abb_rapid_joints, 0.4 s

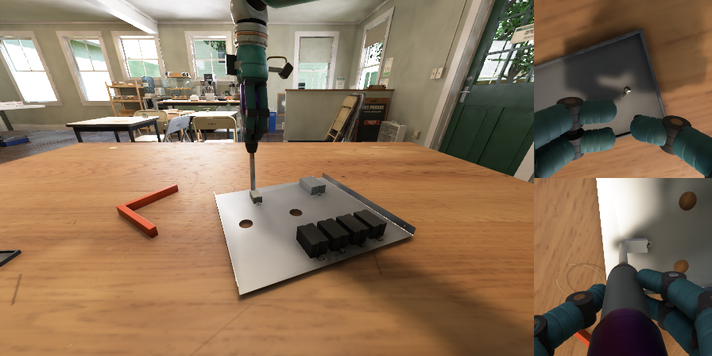R joints 110 19 -66 45 -94 94 29, 601 34 162, -2 4 -100, -94 -35 0, 19, tips 0 -19 145, 12 19 147, -12 16 146. L joints 106 105 -118 105 -81 54 87, 382 504 39, -1 0 -100, 32 95 0, 9, tips 0 14 129, 12 -13 130, -12 -13 131. Torso joints 427. Base. Head 0 24. Camera 195 0 235, 91 0 -41, 0 -100 0
T_ROB_R: MoveAbsJ [109.8,18.6,-65.8,45.4,-94.1,93.8,28.9], vmax, fine, tool0;
T_ROB_R: g_MoveTo 19.0;
T_ROB_R: Set_thumb [0.0,-18.6,145.0];
T_ROB_R: Set_index [11.5,18.6,146.6];
T_ROB_R: Set_middle [-11.5,16.4,146.2];
T_ROB_L: MoveAbsJ [105.5,104.9,-117.6,105.2,-81.4,53.9,87.4], vmax, fine, tool0;
T_ROB_L: g_MoveTo 9.4;
T_ROB_L: Set_thumb [0.0,13.9,129.1];
T_ROB_L: Set_index [11.5,-12.6,130.5];
T_ROB_L: Set_middle [-11.5,-12.6,130.6];
Set_torso [427.1];
Set_base [0.0,0.0,0.0];
Set_head [0.0,24.1];

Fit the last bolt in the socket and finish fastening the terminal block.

T_ROB_R: MoveAbsJ [109.5,18.5,-65.9,45.4,-94.1,93.7,29.0], vmax, fine, tool0;
T_ROB_R: g_MoveTo 4.6;
T_ROB_R: Set_thumb [0.0,11.9,128.5];
T_ROB_R: Set_index [11.5,-7.6,135.5];
T_ROB_R: Set_middle [-11.5,-8.0,135.4];
T_ROB_L: MoveAbsJ [101.7,102.3,-118.8,103.7,-81.8,48.7,85.4], vmax, fine, tool0;
T_ROB_L: g_MoveTo 8.5;
T_ROB_L: Set_thumb [0.0,13.8,129.1];
T_ROB_L: Set_index [11.5,-12.1,130.5];
T_ROB_L: Set_middle [-11.5,-12.1,130.6];
Set_base [0.0,0.1,0.0];
Set_head [0.0,24.2];
